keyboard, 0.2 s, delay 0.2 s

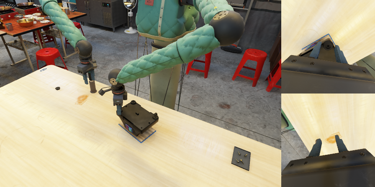R -304 615 952, 0 100 0, -54 0 -84, 46. L -105 678 756, 0 100 0, -3 0 100, 44. Camera 797, 1 60 80, 100 -2 0

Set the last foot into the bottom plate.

R> a25 f10 w13 e3 z2 L> d1 r9
